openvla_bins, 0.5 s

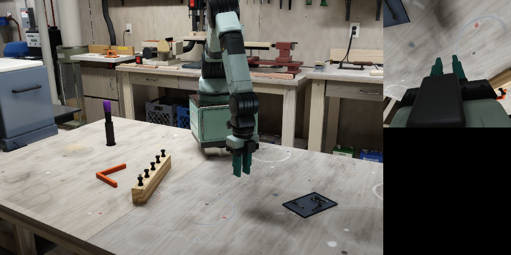R 161 140 1221, 2 95 32, -85 18 -49, 27. Camera 627, -3 -95 -31

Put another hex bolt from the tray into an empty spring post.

171 129 125 150 59 127 72
